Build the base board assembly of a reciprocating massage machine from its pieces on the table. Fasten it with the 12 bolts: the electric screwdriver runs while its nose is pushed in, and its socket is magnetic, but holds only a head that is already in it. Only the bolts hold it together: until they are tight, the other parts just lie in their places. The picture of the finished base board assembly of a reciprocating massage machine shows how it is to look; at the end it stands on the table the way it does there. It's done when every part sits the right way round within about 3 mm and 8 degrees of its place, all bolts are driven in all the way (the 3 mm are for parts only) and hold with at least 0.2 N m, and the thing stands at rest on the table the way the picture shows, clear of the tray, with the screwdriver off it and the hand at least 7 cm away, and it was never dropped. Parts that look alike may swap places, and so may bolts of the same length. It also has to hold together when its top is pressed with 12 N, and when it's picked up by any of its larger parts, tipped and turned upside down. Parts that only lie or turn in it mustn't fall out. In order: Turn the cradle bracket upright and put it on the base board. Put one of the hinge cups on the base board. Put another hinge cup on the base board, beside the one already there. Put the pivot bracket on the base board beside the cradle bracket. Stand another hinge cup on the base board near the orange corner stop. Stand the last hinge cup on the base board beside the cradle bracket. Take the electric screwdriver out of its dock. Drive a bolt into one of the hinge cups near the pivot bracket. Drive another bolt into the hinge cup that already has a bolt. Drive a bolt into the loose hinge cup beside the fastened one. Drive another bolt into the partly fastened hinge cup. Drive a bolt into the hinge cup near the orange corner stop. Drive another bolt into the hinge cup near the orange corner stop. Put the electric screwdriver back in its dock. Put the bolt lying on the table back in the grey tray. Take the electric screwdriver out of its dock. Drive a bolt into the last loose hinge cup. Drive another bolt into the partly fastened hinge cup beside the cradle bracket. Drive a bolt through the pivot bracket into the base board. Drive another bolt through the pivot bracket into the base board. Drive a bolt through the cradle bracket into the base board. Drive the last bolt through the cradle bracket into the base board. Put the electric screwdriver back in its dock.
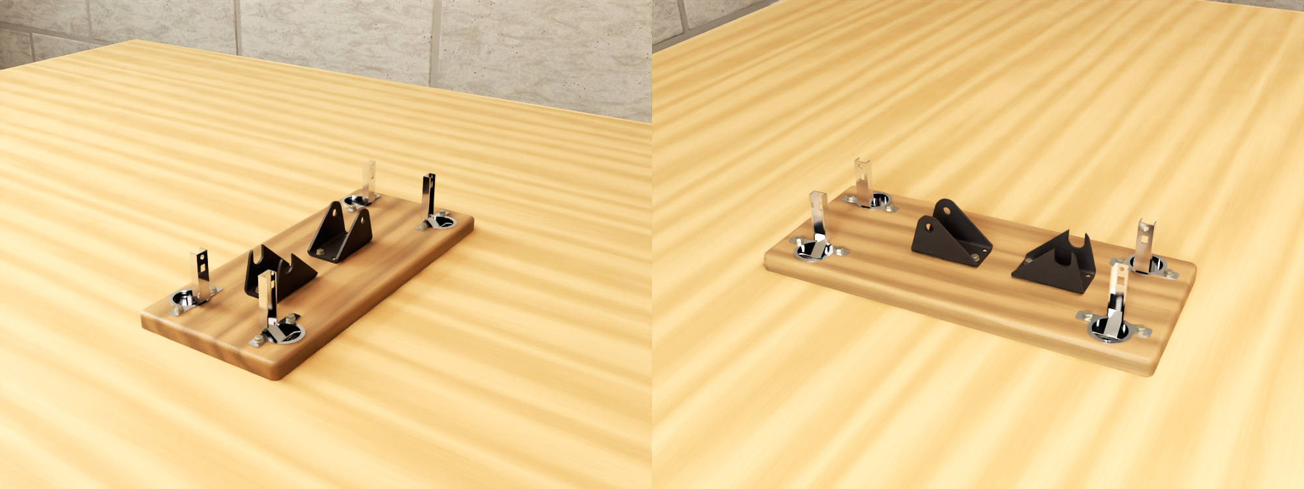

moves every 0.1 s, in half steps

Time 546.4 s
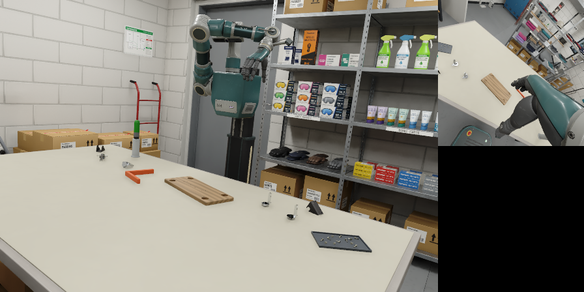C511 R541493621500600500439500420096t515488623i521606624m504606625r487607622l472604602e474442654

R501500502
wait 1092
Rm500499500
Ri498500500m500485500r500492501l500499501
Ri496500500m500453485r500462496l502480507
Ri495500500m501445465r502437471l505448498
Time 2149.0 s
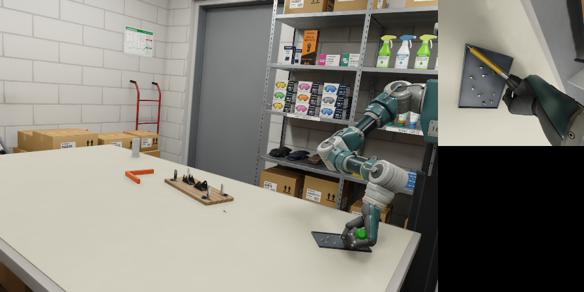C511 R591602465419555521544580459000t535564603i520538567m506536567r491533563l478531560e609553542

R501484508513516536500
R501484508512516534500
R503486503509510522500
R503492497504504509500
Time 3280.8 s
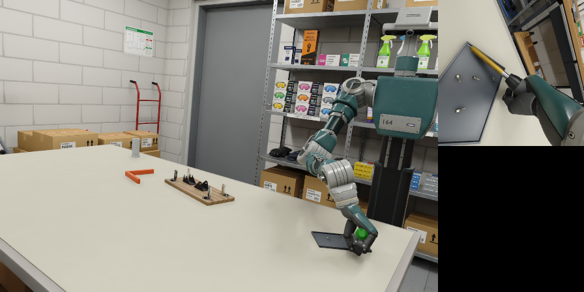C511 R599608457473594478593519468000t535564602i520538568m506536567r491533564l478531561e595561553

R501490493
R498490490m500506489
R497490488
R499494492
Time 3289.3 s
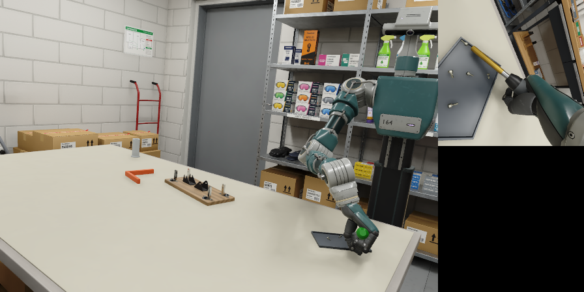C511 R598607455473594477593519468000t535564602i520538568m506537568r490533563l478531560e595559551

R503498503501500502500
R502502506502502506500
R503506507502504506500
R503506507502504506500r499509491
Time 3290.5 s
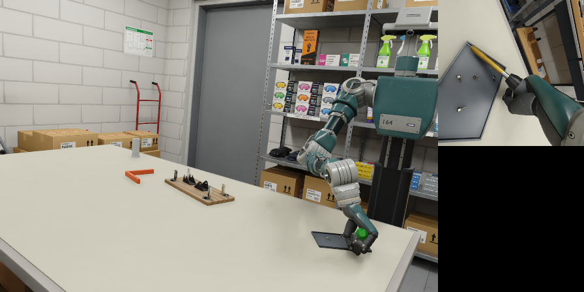C511 R598608458468592480591524467000t535564602i520538567m505536567r491533563l478531560e594561553

R501498508503504507500m500507491
R496496510509510520500
R494494511513514529500
R494494511514516533500
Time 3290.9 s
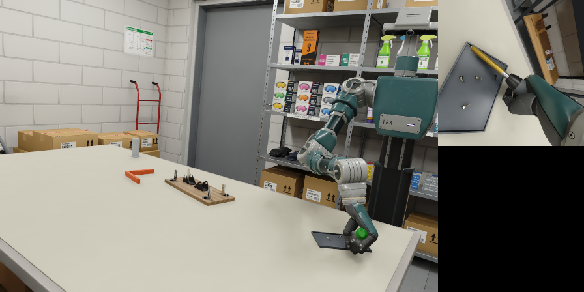C511 R596607460453587489583540462000t535564602i520538567m505537568r491533563l478531560e594560552

Rr499508491
R507500501497496493500
R514504496489488474500
R516506496485484469500
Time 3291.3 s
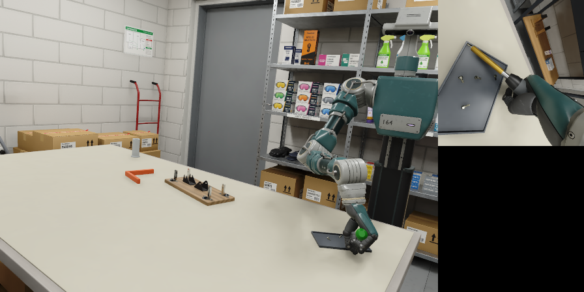C511 R597608459456589487585536463000t535564602i520538567m505537567r491533563l478531560e594560552

R517504495484484468500
R518504497486484467500
R518504497486484467500
R518502497486484467500
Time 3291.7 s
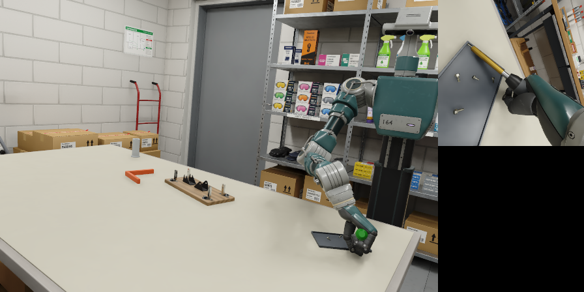C511 R601609457484595472596508473000t535564602i520538567m505536567r491533563l478531560e594561554

hold
R502498506501504508500m501507491r498509491
R496496510511512526500
R492496512513516531500
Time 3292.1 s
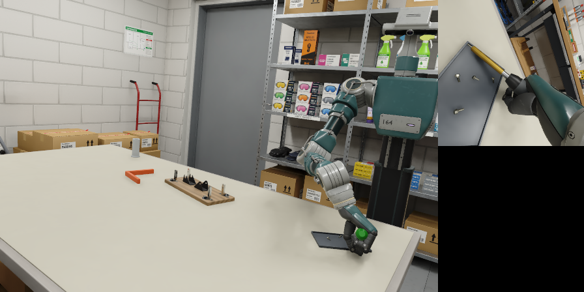C511 R600609457477594475594515470000t535564602i520538567m506537567r490533563l478531560e594561554

R492496512514516533500i500508490l499510489
R492494512514516533500
R492494512515516535500m500507492
R493492514515516535500r499508491
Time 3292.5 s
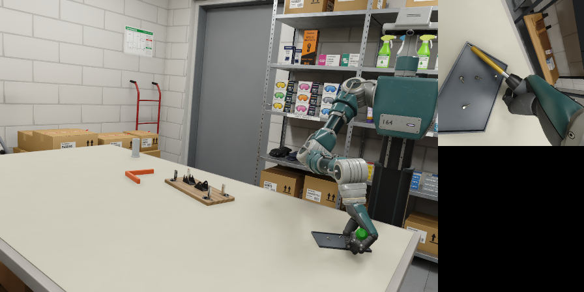C511 R596607460452587490583541462000t535564602i520538568m506537568r490533563l478532561e594559552

R495492509511512526500
R500492500505506513500
R502492495
R501492493i501508489r500508491l499509488
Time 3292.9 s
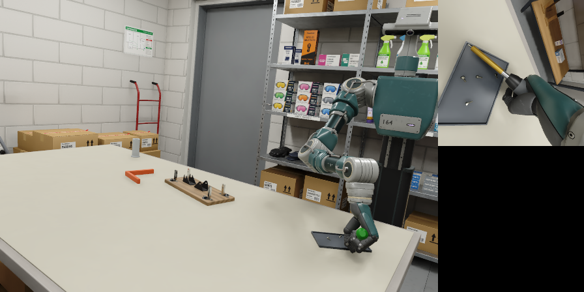C511 R595606460445583495578549461000t535564602i520538568m506537568r490533563l478532561e594558550

R501490491m499507492
R496490486
R497490488
hold
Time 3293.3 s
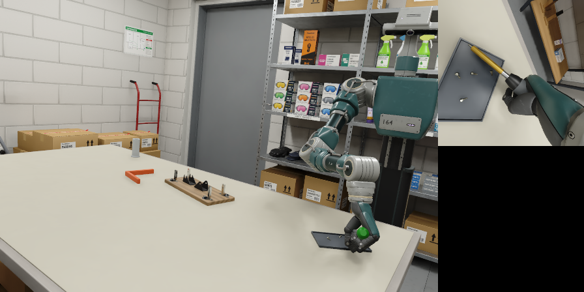C511 R594604458444583495577549460000t535564602i520538567m505537568r491533563l478531561e594556547

hold
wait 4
Rm500507491l500509487
hold
R502498499i501508489r499508490
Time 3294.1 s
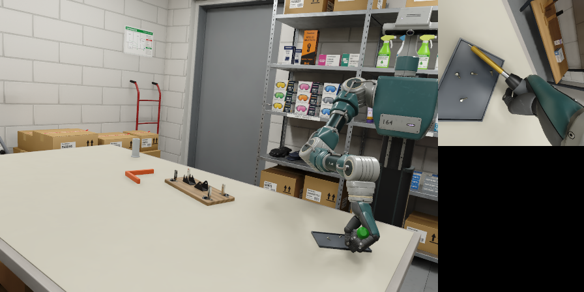C511 R594604458444583495577549460000t535564602i520538567m505537567r491533563l478531560e594556547

hold
hold
Rm500507492
hold
Rl499510488
hold
Rr498509491
hold
hold
hold
hold
Rr499509491
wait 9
Rr500509491
hold
hold
hold
hold
Rr499509491
hold
Rm500508493
hold
Rr498509491
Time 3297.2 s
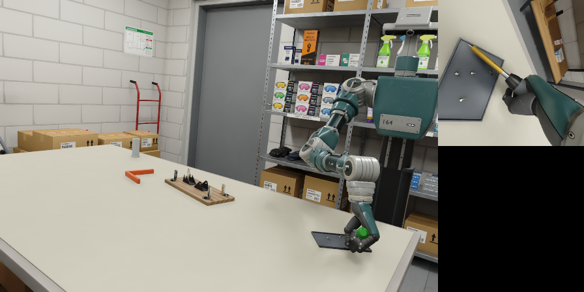C511 R594604458444583495577549460000t535564602i520538567m505537568r491533563l478531560e594556547

hold
Rm500507492
hold
hold
hold
Rm500507491
hold
Rr499509491
hold
hold
hold
hold
hold
Rm499507492
hold
hold
hold
hold
hold
hold
Rr500509491
Rm500507492
hold
hold
hold
hold
Rr499509491
hold
hold
hold
Rr498508491
hold
hold
hold
Rm500507491
hold
hold
hold
Rr499509491
hold
Rm500507492
hold
hold
hold
hold
hold
Rr500509491
hold
hold
hold
hold
hold
Rr499509491
Rl500510489
hold
Rr498508491
Rl499510488
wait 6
Rl499509488
Rr499509491
hold
hold
hold
hold
hold
Rr500509491
hold
hold
hold
hold
hold
Rr499508491
hold
hold
hold
Rr498508491
hold
Rl500509487
hold
hold
hold
hold
Rr499509491
hold
hold
Rm499508493
hold
Rr500509491
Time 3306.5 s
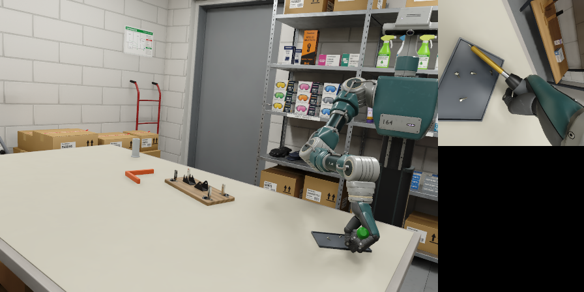C511 R594604458444583495577549460000t535564602i520538567m505537568r491533563l478531560e594556547

Rm500507492l500510488
Rl499510488
hold
hold
hold
Rr499508491
Rm500507491
hold
hold
hold
Rr498508491
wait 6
Rr499509491
hold
hold
hold
Rr500509491
hold
hold
hold
Ri500508489
hold
Rr499508491
hold
hold
Ri501508489
hold
Rr498508491
hold
hold
hold
hold
hold
Rr499509491
hold
R503490503499502503500
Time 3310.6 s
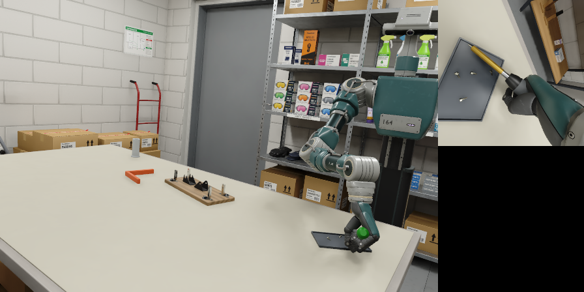C511 R594604458444583495577550460000t535564602i520538567m505537567r490533563l478531560e594556547

R502482504499504507500
R494470511498506516500r500509491
R484462520498506520500
R469462535497508523500
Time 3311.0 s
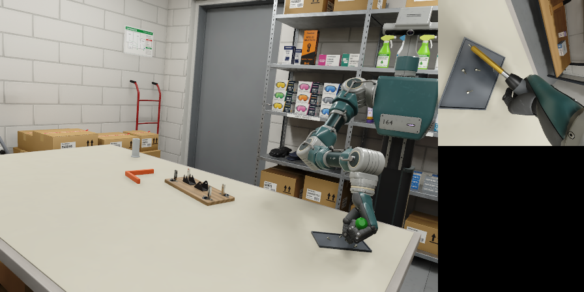C511 R591598461434575496569558456000t535564602i520538567m505537567r491533563l478531560e592556549

R455468547499508522500
R447472555498508520500
R443472555497510519500m500507492
R444474557498510520500
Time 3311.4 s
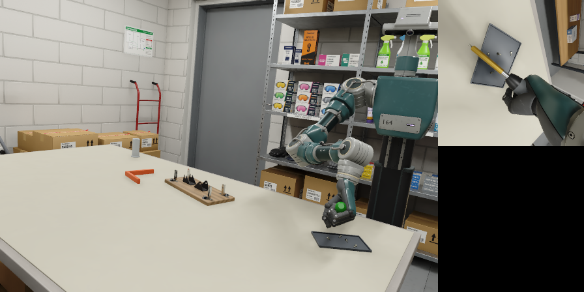C511 R578591473423564499556566450000t535564602i520538567m506537567r491533563l478531560e585556559

R442476557498510520500r499508491
R441476560496510521500
R440474563496512521500
R438472568496512521500
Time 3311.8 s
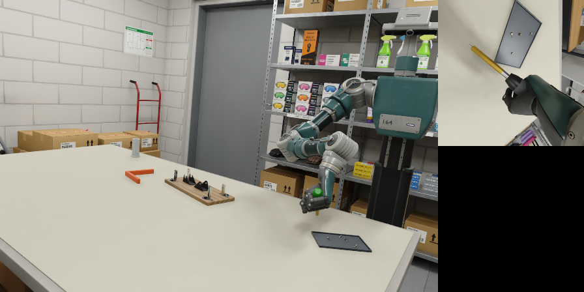C511 R564585486414550503540573444000t535564602i520538567m506537567r491533563l478531560e577555571

R436472569496512521500r498509491
R438472568497514523500
R440474569497514523500
R441474571496514521500
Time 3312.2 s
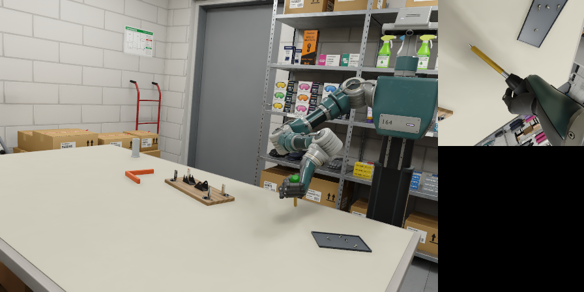C511 R549579502407535511522576439000t535564602i520538567m506537567r490533563l478531560e571551586

R439472571494514522500
R439472571493514520500
R439472571493516520500
R441472571493516520500
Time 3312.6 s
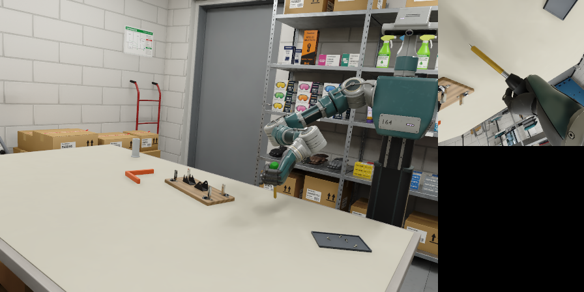C511 R535573518404521520502574433000t535564602i520538567m506537567r490533563l478531560e568546600

R441474571495516519500i501508489r499509491
R442474573495516519500
R444476574493516520500
R444478574493516518500
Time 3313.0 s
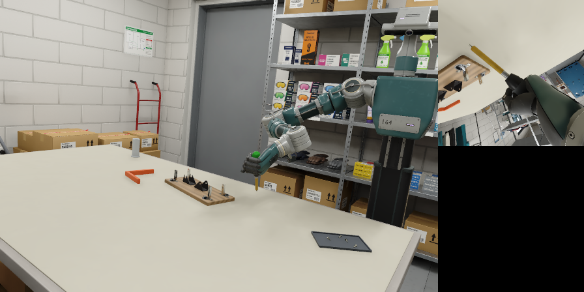C511 R522568534405508531483570431000t535564602i520538567m506537567r491533563l478531560e566539613

R444478574493516518500
R442478574493518518500
R442478574493518518500
R445478575492518517500m499507492
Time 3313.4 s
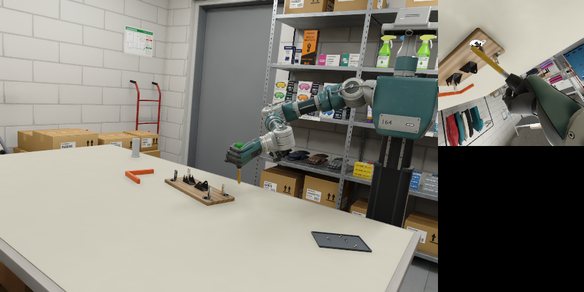C511 R509563551410497543465562430000t535564602i520538567m506537567r491533563l478531560e566531624

R446480577492518517500
R446480577490518517500
R445482575490518517500
R447482575491518515500r500509491
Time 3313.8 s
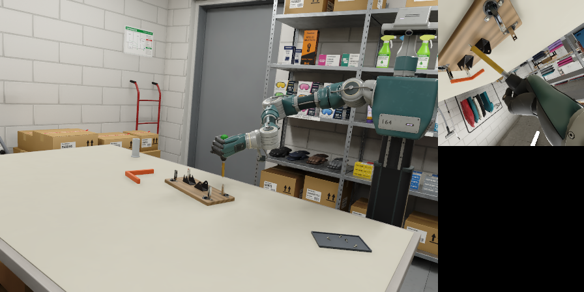C511 R496559568417489555448552432000t535564602i520538567m505537567r491533563l478531560e567524631

R450482576491518515500
R450482576489518515500m500507492
R447484575489520515500
R449486574488520514500
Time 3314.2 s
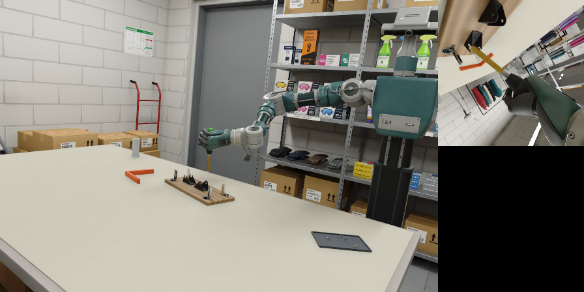C511 R484556585428484567433540437000t535564602i520538567m505537567r491533563l478531560e567518635

R451486575488518514500r499509491
R454490572490518513500
R459498563489518511500
R475514543491514508500
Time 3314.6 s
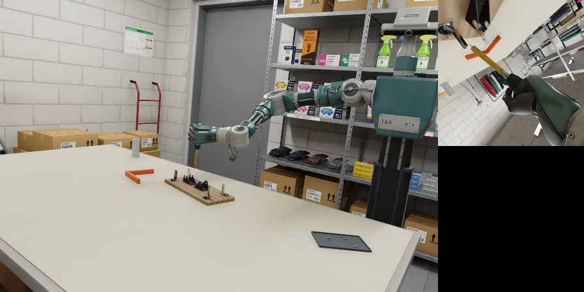C511 R475555601439484578422528445000t535564602i520538567m505537567r491533563l478531560e567517636

R493530525492512508500r498509491
R504542514493510505500
R508544508495508504500e501534482
R509534505495506504500
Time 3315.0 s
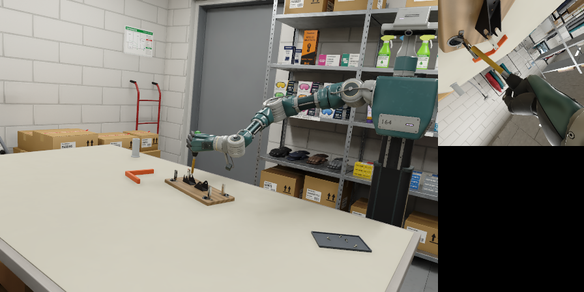C511 R475564604445484582417523449000t535564602i520538567m505537567r490533563l478531560e568525632

R508522503
R508510503498502501500
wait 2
R502496499m500507492
hold
